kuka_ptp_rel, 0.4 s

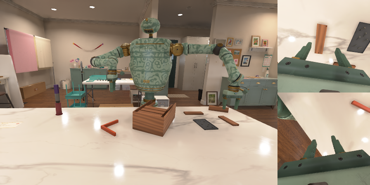R joints 62 47 -72 116 104 -114 2, 399 -201 187, 1 0 -100, 98 17 1, 48. L joints 5 94 -46 81 119 -53 19, 268 641 110, 1 -1 -100, 37 -93 1, 76. Torso joints 390. Base. Camera 1347 317 417, -93 -30 -23, -31 95 2

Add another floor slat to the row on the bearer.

L: PTP_REL {A1 -0.17, A2 -2.01, A3 -0.25, A4 -4.36, A5 1.58, A6 -0.41, A7 -0.31}
